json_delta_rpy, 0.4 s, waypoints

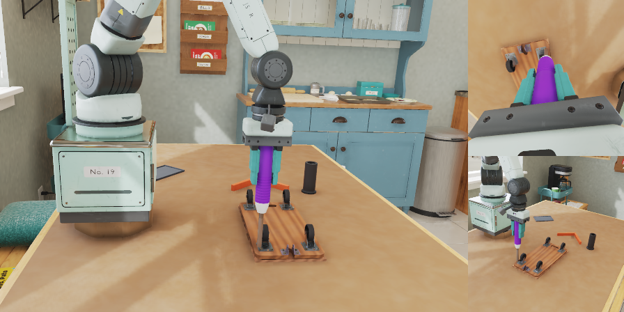R 334 -202 182, -1 -1 -100, -100 3 1, 32. Camera 144 -1026 453, 14 95 -26, 99 -14 4

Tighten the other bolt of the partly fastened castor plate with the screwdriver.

{"arm": {"position": {"x": 0.2, "y": 1.3, "z": -2.0}, "rotation": {"roll": 0.0, "pitch": -0.1, "yaw": 0.0}, "grip": 0.00}}
